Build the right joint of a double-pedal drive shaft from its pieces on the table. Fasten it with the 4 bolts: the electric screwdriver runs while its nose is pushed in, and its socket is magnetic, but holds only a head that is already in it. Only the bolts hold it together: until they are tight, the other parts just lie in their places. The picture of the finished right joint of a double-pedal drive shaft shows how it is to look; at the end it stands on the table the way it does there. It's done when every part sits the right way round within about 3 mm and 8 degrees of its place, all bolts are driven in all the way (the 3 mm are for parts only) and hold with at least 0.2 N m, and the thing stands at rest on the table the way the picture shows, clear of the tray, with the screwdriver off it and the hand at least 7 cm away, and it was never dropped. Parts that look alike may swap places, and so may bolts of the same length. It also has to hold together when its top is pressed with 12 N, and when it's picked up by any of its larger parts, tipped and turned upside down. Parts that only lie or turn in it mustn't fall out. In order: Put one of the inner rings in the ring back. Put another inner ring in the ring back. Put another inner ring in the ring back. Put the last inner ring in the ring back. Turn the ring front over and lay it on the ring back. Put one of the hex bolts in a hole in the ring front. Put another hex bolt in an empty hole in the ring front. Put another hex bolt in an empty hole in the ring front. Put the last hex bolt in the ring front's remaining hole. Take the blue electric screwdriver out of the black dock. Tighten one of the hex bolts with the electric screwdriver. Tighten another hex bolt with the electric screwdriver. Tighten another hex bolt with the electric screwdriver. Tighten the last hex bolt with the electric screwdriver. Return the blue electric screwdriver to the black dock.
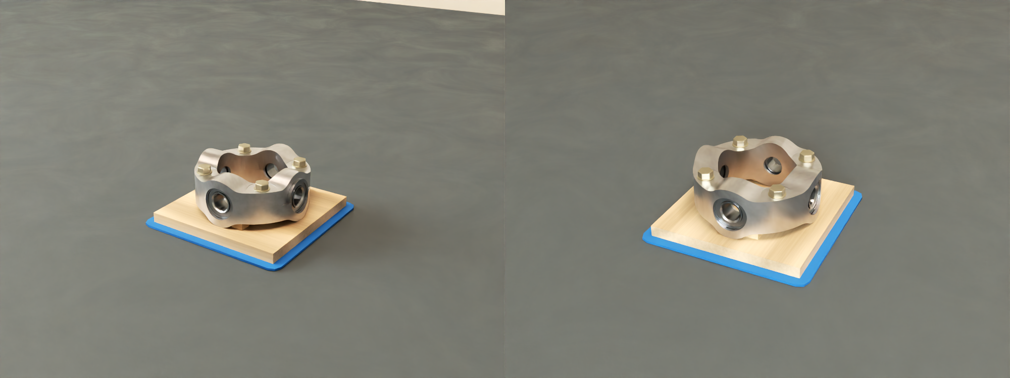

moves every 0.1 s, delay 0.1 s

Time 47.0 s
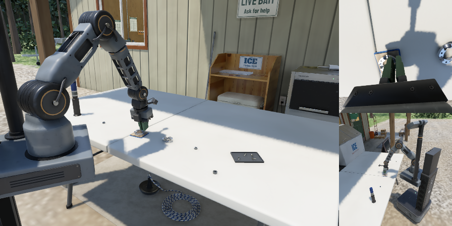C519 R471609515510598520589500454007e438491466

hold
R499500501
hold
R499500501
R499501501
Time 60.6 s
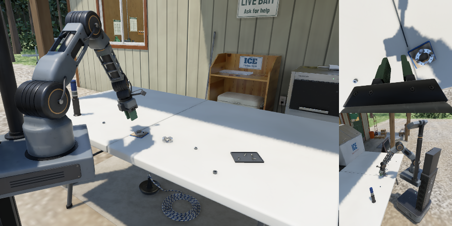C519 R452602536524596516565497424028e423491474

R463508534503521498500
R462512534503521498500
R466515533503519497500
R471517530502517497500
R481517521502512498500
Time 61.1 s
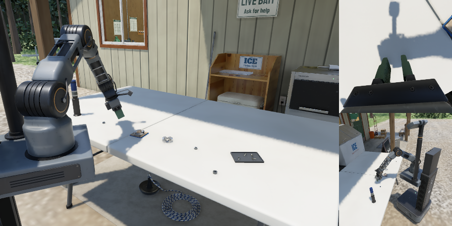C519 R432608555536593509530498405028e409506488

R490514511501506500500
R496508504501502500500
R498504501
hold
hold
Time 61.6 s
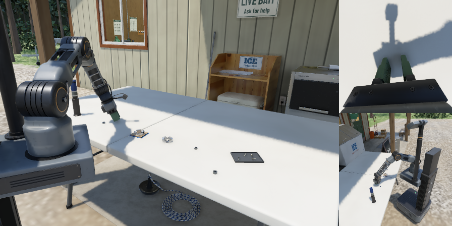C519 R427613560537592507522499402028e407512491

hold
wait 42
R498499500500501501500
R496498499499501502500
R492497498498500506500
R489497497498500511500
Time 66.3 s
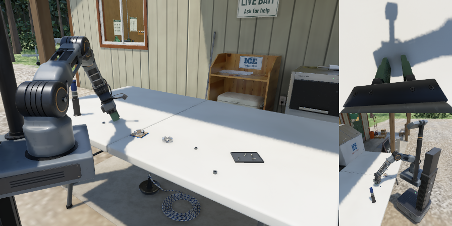C519 R427612559536593507521499402028e407511491

R488497496497500517500
R487496496495500522500
R488496496494500525500
R489496496494500526500
R490496496495500526500
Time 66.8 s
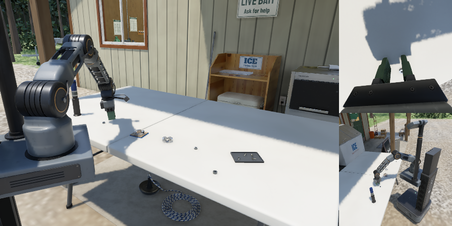C519 R420610557501600499521498402028e413510490

R491497496495500526500
R492497496495500527500
R493498496494500527500
R493498497495500526500
R492499497495500526500
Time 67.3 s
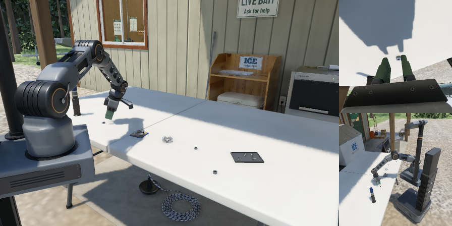C519 R415609555460591490521499402028e421516491

R493499496494500526500
R493500496494500526500
R493501496495500526500
R492503496495500524500
R490505495496500518500
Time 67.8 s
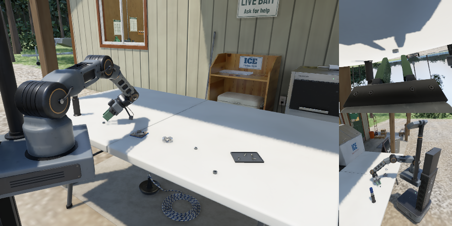C519 R411608554424563483522500402028e428531494

R490506495497500511500
R492506497
R495505498499500502497
hold
R499501500500500500500
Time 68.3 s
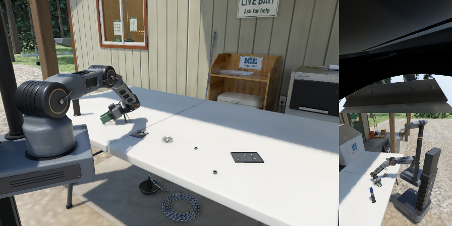C519 R407611552414546480522499402028e429541495

hold
R500500500500500500497
hold
R500500500500500500497
hold
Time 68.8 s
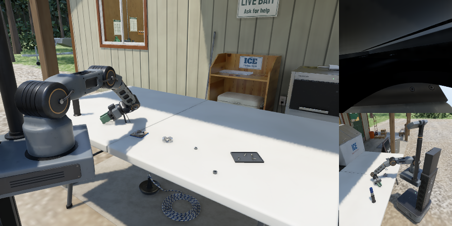C519 R407611552414546480522499402019e429541495

R500500500500500500497
hold
R500500499500500500497
hold
hold
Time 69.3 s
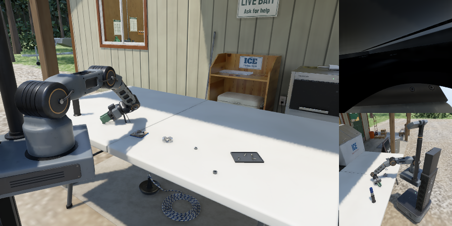C519 R407611552414546480522499402016e429541495

hold
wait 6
R500500500501500497500
R499499500502500494500
R498499500503500488500
R498499500503500483500
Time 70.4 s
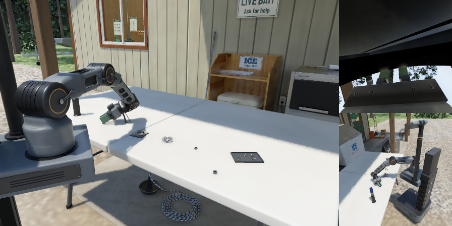C519 R407611552418554482522500402016e428535494

R498499500504500479500
R498499499505500478500
R498499499505500478500
R499499499504500478500
R499501500504500478500
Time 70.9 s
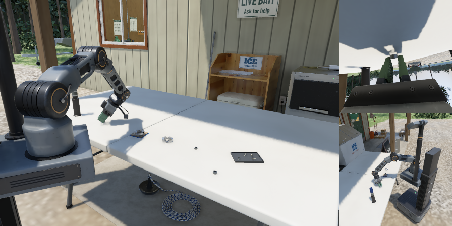C519 R406611551445582487521499402016e420518492

R498502500505500478500
R499503499505500478500
R499503500505500478500
R499504500505500478500
R500504500504500478500
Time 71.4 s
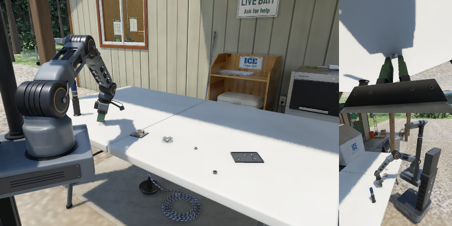C519 R405613551481598495521500402016e410509489

R500504499504500478500
R500503500504500479500
R500502500504499483500
R501502500503500488500
R501502500501500494500
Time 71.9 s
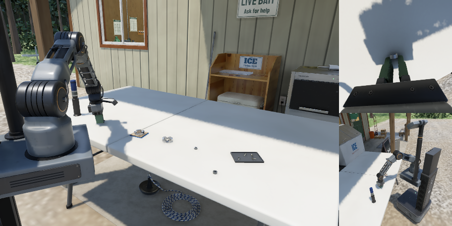C519 R406614551512599502522499402016e403507488

R500502500500500498500
R499502500
R499502499
R498502499
R498502499500500502500
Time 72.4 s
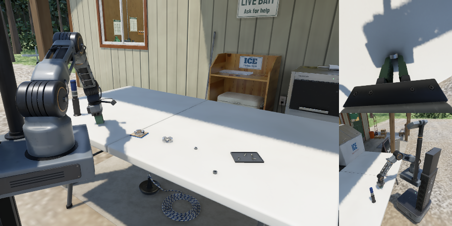C519 R405615551515599502521499402016e401508489

R497501499499500503500
R498501499499500503500
hold
R499500500500500501500
hold
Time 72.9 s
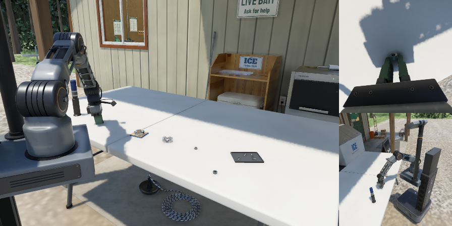C519 R404616551512599502521499402016e402508489

R500500500
hold
R500500500500500501513
hold
R500500500500500500500
hold
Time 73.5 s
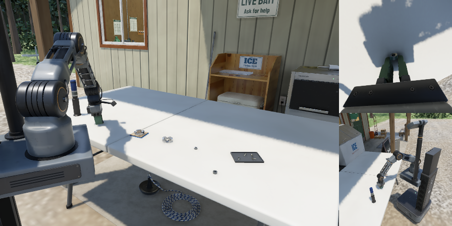C519 R404616551510599501521499402016e402508489

hold
hold
R500500500500499500500
R501500499500496500500
R503499499500491499500
R505499499500482499500
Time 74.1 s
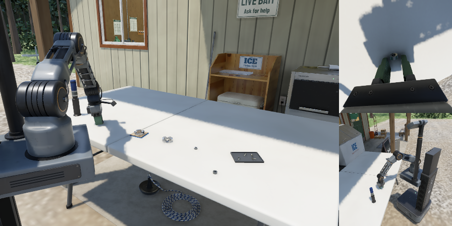C519 R404616551511599502524499403029e402508489

R506499499501474498500
R506498499502469498500
R506497500502466498500
R506497502502466498500
R506498503502465498500
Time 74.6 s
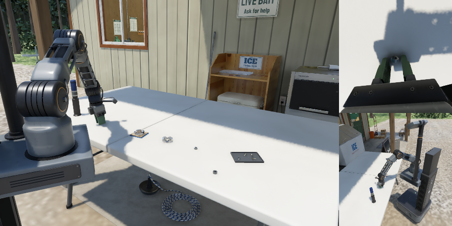C519 R407615551511599509565500424029e403505487

R505497504502465498500
R503497505502465499500
R501497506502465499500
R500498506503465499500
R499498505503468500500
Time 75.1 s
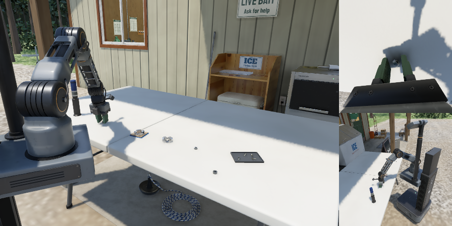C519 R409614554504598518599499483029e406503486

R498498504502472500500
R498498503501479500500
R498499502501487500500
R499500501501494500500
R500500500
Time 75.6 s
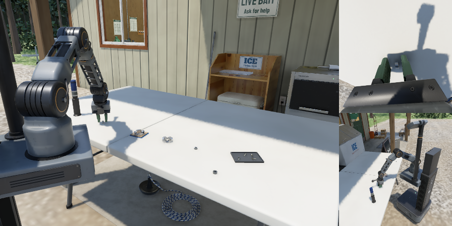C519 R408613555496598521598500521029e408503486

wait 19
R500500500500500500497
hold
hold
hold
hold
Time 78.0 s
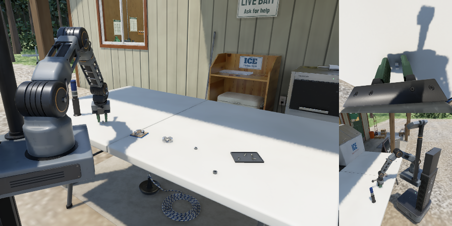C519 R408613555496598521598500521026e408503486

R500499500500500500497
hold
R500500500500500500497
hold
R500500500500500500497
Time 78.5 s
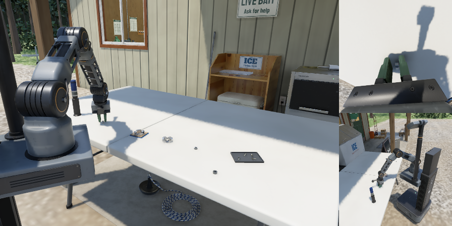C519 R408613555496598521598500521020e408503486

hold
R500500500500500500497
hold
R500500500500500500497
hold
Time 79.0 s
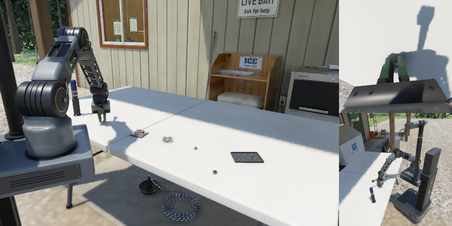C519 R408613555496598521598500521011e408503486

R501500500500500500497
hold
R500500499
hold
R500499500500500500497
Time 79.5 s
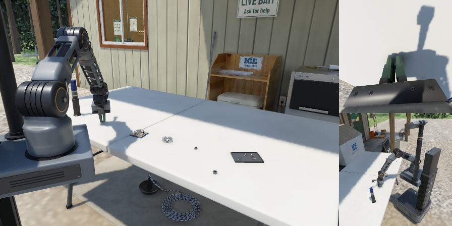C519 R408613555496598521598500521007e408503486

hold
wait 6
R500498500
R500496500
R502493504
R506490508500498500500
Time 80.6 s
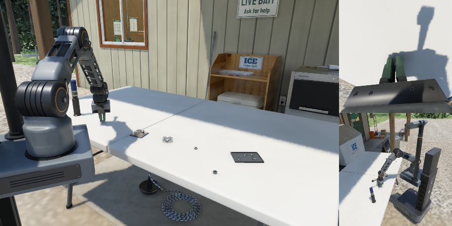C519 R408612555496598521598500521007e408502486

R520488511500493500500
R535489509500488501500
R545491501500483501500
R547493490500481500500
R546493482500480500500
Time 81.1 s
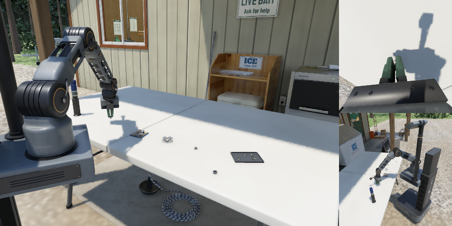C519 R423607558491598520592501540007e418502484

R545494479500480500500
R544496476500480500500
R543496474500481500500
R542497471500481500500
R541499468500481499500
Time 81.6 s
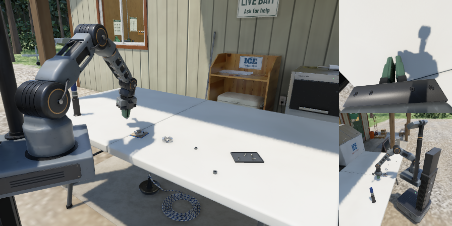C519 R446604546484597516572501569007e431499478

R538501465500482500500
R534501463500483500500
R527502461500486500500
R518504462500489499500
R508506473499494500500
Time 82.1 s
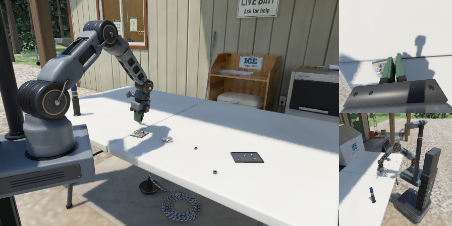C519 R462604529479597511551501586007e439497472

R502507484
R499506494
R500505498500500499500
hold
hold
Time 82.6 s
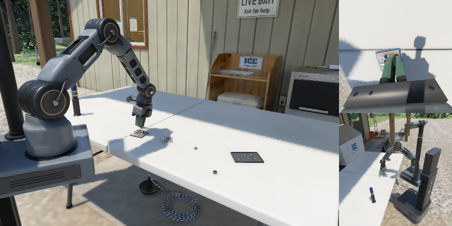C519 R464607521479597509546501589007e441496470

hold
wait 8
R500502500
R501504500
R501504501
R500503500
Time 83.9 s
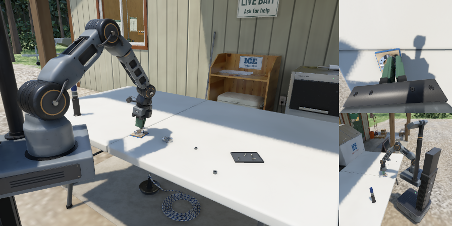C519 R465608521480597509546501589007e442497470

R499502499
hold
R499501499
R499501498
R499502499
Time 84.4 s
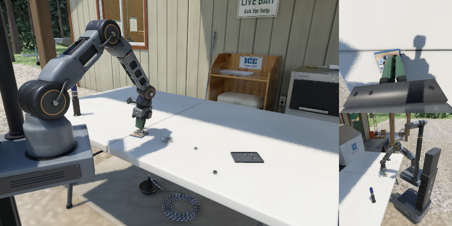C519 R464609521480597509546501589007e442497470

R500502499
R500503499500500500500
R500503499
R500503499
hold
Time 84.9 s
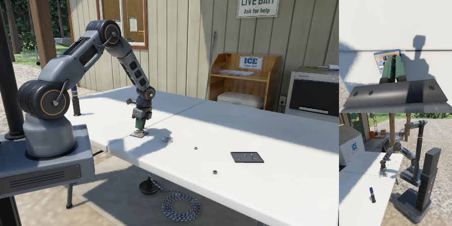C519 R464610521480597510546500589007e442498471

R500502499
hold
hold
hold
R500501499500500500505
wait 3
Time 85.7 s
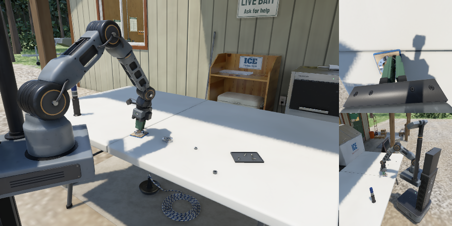C519 R464611521480597510546500589011e442498471

R500500500
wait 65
R500498500
R500495500500500500516
R502489499
R507483497500501500500
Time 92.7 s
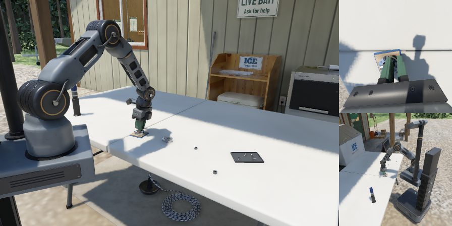C519 R464610521480597510546501589012e442497471

R521481490501506501500
R535483484502511502500
R545489480502513503500
R548494479502513503500
R548498478503514502500
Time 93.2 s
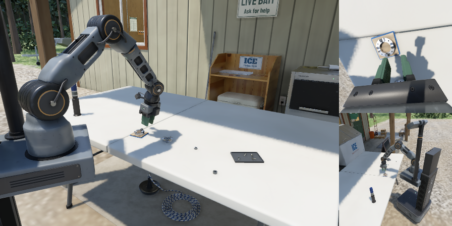C519 R480602514479597515559500581028e449495462

R548500477503514502500
R546503477502514502500
R547505477502514502500
R546507477503514502500
R547510478503514503500
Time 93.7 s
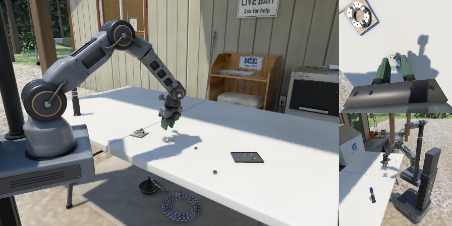C519 R504603503480595525577500564028e461501454

R544514480502513502500
R540517482502512502500
R527517488502508501500
R515515494501505500500
R506510498
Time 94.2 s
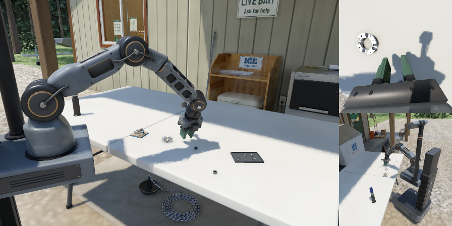C519 R523610494482593533588501547028e471513449

R502506499
hold
hold
hold
hold
hold
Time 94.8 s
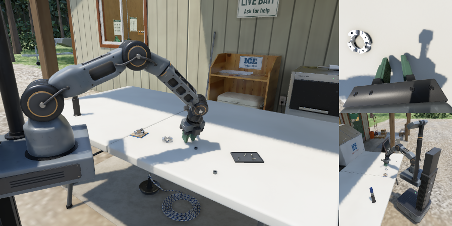C519 R524613494483593533589500546028e471514449

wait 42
R501500498
R502499496499500500500
R503498493495500498500
R505497491490500495500
R505497489485500492500
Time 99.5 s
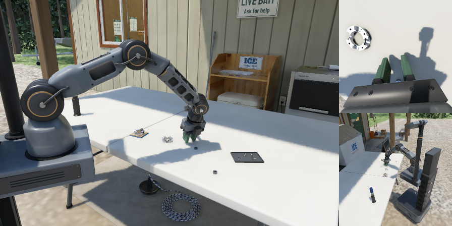C519 R525612491484595528589501546028e471513449

R505496488481500490500
R505495488478500489500
R505495489477500488500
R505496490477500488500
R504497491476500488500
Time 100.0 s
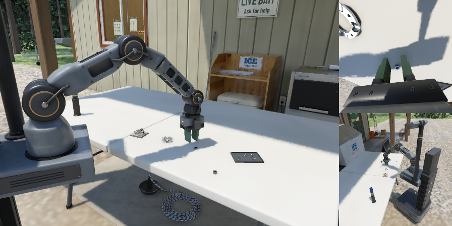C519 R528610485505599489589501546028e466510455

R504498492476500488500
R504498493476500488500
R503498493476500488500
R503498493476500487500
R503499494477500487500
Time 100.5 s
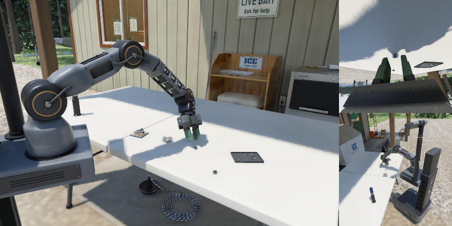C519 R530608481525583450589501546028e463516464

R503500494477500488500
R503501493476500488500
R503502491477500489500
R504504491483500491500
R504507490489500494500
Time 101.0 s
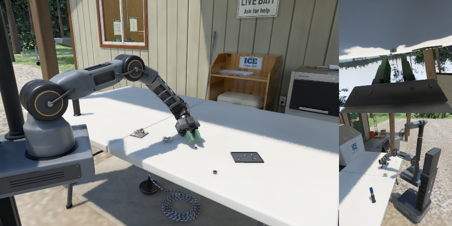C519 R531609478538554425589501546028e463527471

R504506492494500497500
R502505494497500499497
R501503497
hold
hold
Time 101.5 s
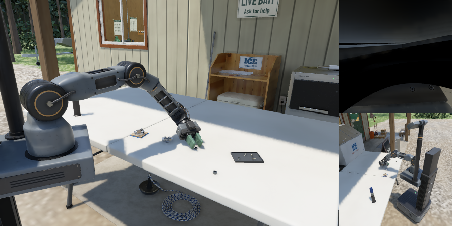C519 R533611475540546421589500546025e464534471

R500500500500500500497
hold
R500500500500500500497
hold
R500500500501500500497
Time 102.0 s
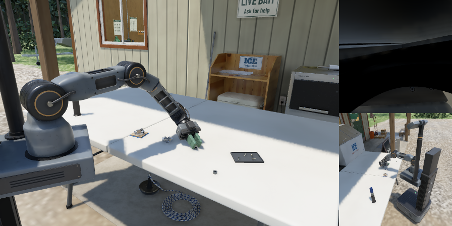C519 R533611475540546421589500546019e464534471

hold
R500500500500500500497
hold
hold
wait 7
R500500500501500501500
